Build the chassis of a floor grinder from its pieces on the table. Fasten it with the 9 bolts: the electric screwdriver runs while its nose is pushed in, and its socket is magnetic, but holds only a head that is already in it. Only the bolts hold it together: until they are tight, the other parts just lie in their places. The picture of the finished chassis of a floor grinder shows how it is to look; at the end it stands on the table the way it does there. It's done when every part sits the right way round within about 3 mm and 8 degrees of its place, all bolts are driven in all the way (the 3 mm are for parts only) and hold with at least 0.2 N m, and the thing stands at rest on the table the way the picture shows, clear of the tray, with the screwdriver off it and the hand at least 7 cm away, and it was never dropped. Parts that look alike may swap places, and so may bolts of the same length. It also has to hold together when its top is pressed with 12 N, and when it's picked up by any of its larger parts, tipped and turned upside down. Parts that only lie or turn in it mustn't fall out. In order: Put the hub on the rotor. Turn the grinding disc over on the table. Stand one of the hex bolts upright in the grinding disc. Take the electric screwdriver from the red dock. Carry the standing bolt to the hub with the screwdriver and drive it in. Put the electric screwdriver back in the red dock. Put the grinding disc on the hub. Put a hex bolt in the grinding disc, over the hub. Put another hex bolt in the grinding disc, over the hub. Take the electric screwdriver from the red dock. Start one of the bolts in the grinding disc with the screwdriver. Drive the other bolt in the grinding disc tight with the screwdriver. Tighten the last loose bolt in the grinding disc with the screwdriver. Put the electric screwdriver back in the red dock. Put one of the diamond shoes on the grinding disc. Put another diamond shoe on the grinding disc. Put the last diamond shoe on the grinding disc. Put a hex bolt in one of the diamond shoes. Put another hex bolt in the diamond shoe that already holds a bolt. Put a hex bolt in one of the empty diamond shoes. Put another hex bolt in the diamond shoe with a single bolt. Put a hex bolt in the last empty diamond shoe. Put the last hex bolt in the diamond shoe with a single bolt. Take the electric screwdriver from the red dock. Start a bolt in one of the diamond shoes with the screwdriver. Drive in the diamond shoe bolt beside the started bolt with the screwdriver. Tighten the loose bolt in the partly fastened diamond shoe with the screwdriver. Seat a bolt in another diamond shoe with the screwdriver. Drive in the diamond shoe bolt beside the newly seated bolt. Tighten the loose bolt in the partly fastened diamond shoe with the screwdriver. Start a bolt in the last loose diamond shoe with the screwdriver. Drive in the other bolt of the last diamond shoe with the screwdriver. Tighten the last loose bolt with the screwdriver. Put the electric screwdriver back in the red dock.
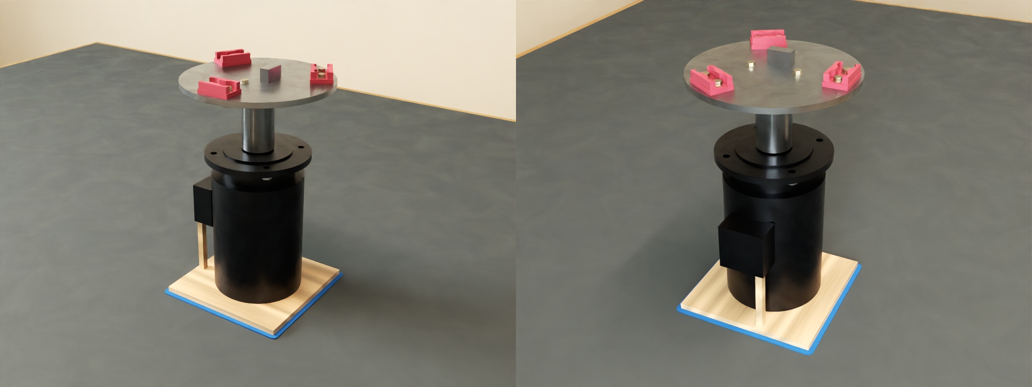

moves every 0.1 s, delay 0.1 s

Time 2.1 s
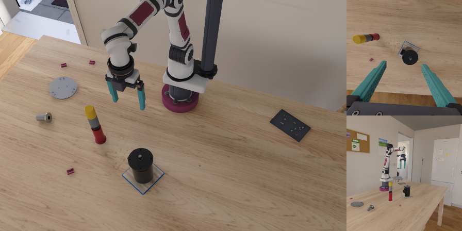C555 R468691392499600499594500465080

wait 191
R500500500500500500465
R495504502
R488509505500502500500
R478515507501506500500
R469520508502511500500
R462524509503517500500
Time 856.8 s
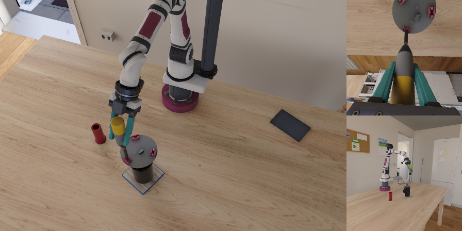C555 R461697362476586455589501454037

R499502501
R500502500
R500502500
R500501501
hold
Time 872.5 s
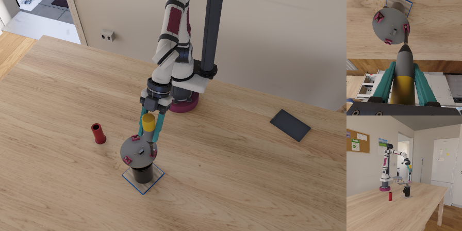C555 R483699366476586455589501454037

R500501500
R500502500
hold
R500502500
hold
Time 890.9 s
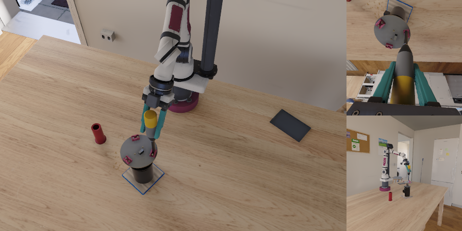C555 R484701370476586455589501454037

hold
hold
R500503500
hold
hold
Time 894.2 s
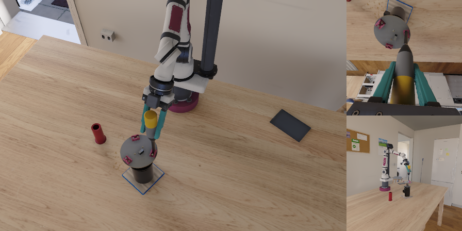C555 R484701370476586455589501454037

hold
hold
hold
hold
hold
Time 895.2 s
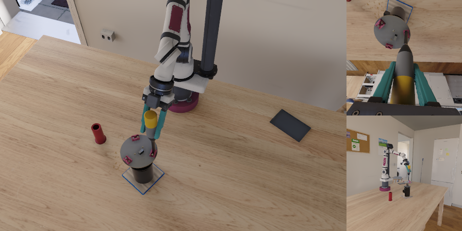C555 R484701370476586455589501454037

hold
hold
hold
hold
hold
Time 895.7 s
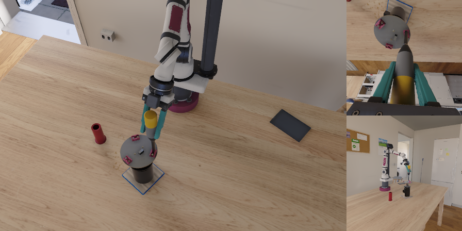C555 R484701370476586455589501454037

hold
hold
hold
hold
hold
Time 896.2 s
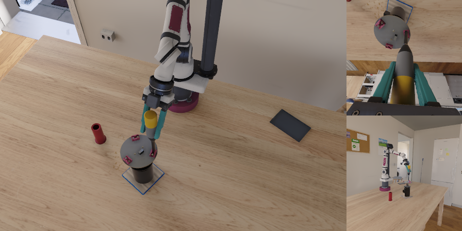C555 R484701370476586455589501454037

hold
hold
hold
hold
hold
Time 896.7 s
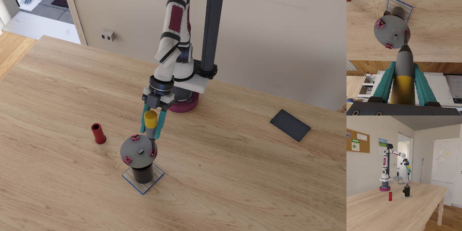C555 R484701370476586455589501454037

hold
R500498500
R500494500
R500493500
R500491499
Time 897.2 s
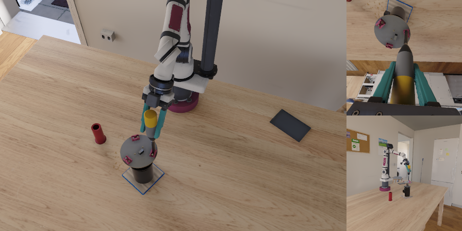C555 R484699370476586455589501454037

R500491498
R499493496
R498496494
R497498492
R498500493
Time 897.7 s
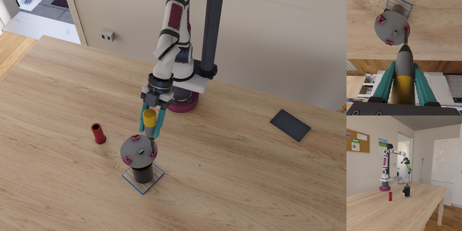C555 R483697367476586456589501454037

R499501495
R500501497
R500502499
hold
R500501501
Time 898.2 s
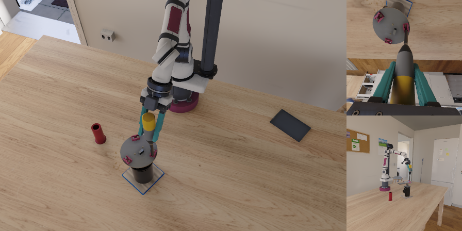C555 R483698366476586455589501454037

hold
R500500500
R500500500
hold
hold
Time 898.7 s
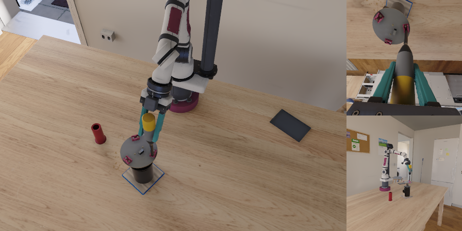C555 R483699366476586455589501454037

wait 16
R500500500
R500502500
R500504500
R500505500
hold
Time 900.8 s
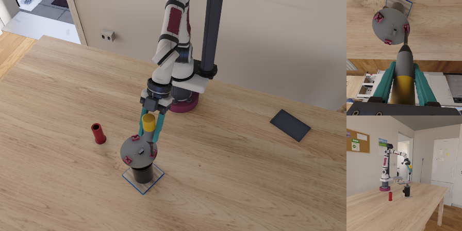C555 R483699366476586455589501454037

hold
R500503500
R500503500
hold
R500503500
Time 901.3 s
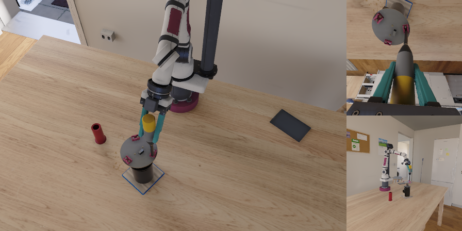C555 R483700366476586455589501454037

hold
R500503500
hold
R500503500
hold
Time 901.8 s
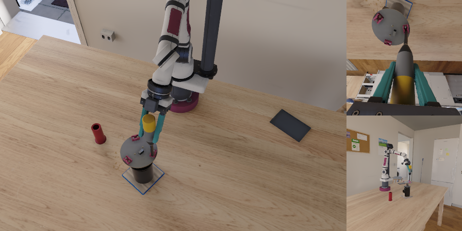C555 R483700366476586455589501454037

R500503500
hold
R500504500
hold
hold
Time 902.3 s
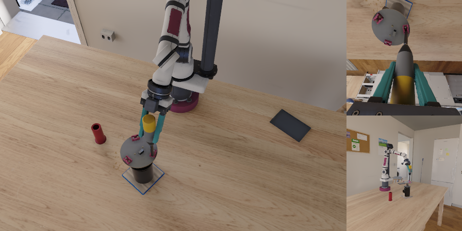C555 R483701366476586455589501454037

hold
hold
hold
hold
hold
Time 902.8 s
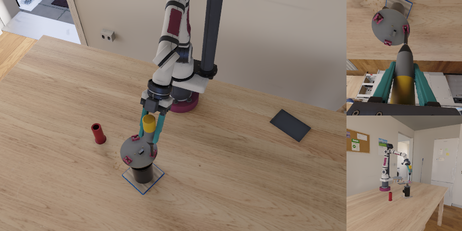C555 R483701366476586455589501454037

R500504500
hold
hold
hold
hold
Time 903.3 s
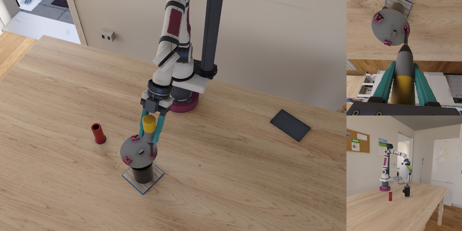C555 R483701366476586455589501454037

hold
hold
R500504500
hold
hold
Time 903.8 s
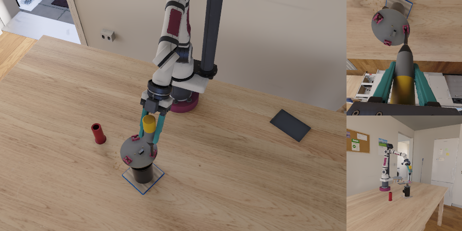C555 R483701366476586455589501455037

hold
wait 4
R500502500
R500499500
R500500500
R500503500
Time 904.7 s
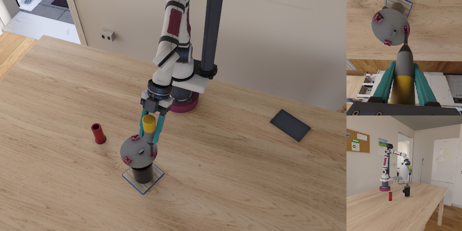C555 R483700366476586455589501454037

R500504500
hold
hold
R500503500
hold
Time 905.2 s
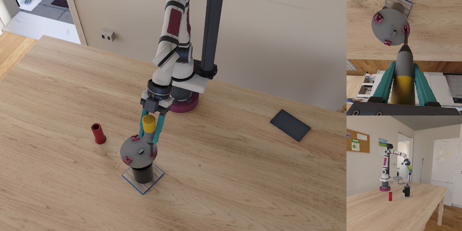C555 R483701366476586455589501454037

hold
hold
hold
hold
hold
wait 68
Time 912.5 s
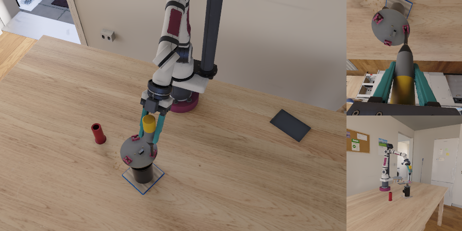C555 R483701366476586455589501454037

R500502500
R500500500
R499494500
R498486501
R488481508499503504500
R473481517497506509500
R461483525496510510500
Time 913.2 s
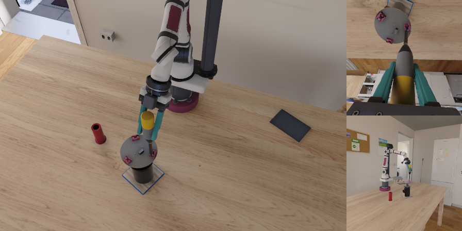C555 R479695368472585455588503452037

R455486529496514509500
R453492532496518506500
R455501533496522500500
R460510532496525495500
R465518531496527492500
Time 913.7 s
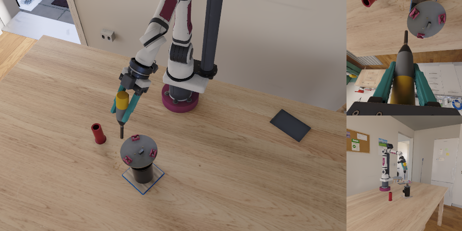C555 R458692382454579459572506431037

R467524532497527491500
R466527534499526492500
R465529534501523494500
R464528534502521496500
R464528534503519498500
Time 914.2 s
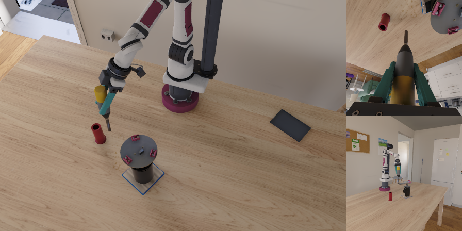C555 R438706400451585479531495405037

R464528533504518499500
R468533528504515500500
R476540521503511500500
R486545513502507500500
R494548505
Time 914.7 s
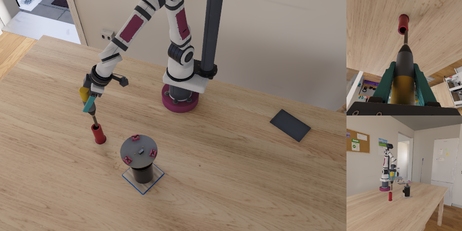C555 R421725414450586497505500400037

R499544501
R501538500
R502528500
R502520500
R501511501
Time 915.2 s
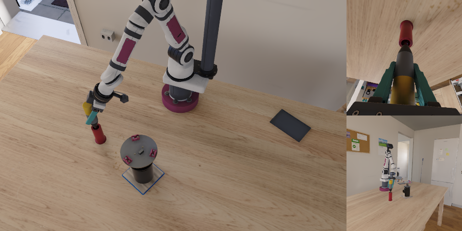C555 R420743415449586498504500400037

hold
R501500500
hold
hold
hold
